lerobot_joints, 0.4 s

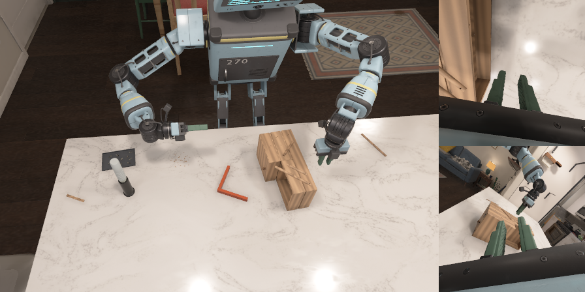R joints 64 65 -48 100 -19 62 -143, 460 -216 262, 0 100 0, 64 0 77, 22. L joints 133 31 -126 80 -69 68 40, 589 238 163, 1 0 -100, 0 100 0, 22. Torso joints 424. Base. Camera 1225 -214 1166, -60 4 -80, 8 100 -1
{"right_j1.pos": 63.8, "right_j2.pos": 64.6, "right_j3.pos": -47.7, "right_j4.pos": 100.0, "right_j5.pos": -18.8, "right_j6.pos": 62.3, "right_j7.pos": -142.6, "right_grip.pos": 20, "left_j1.pos": 133.0, "left_j2.pos": 31.1, "left_j3.pos": -125.6, "left_j4.pos": 80.0, "left_j5.pos": -69.1, "left_j6.pos": 68.1, "left_j7.pos": 40.1, "left_grip.pos": 20, "t1.pos": 423.9, "forward.pos": 0.0, "left.pos": 0.0, "turn_left.pos": 0.0}

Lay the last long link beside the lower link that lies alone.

{"right_j1.pos": 64.2, "right_j2.pos": 64.9, "right_j3.pos": -47.3, "right_j4.pos": 100.6, "right_j5.pos": -18.6, "right_j6.pos": 62.0, "right_j7.pos": -142.2, "right_grip.pos": 20, "left_j1.pos": 132.3, "left_j2.pos": 47.4, "left_j3.pos": -123.8, "left_j4.pos": 91.2, "left_j5.pos": -78.2, "left_j6.pos": 68.9, "left_j7.pos": -2.3, "left_grip.pos": 20, "t1.pos": 420.2, "forward.pos": 0.0, "left.pos": 0.0, "turn_left.pos": 0.0}
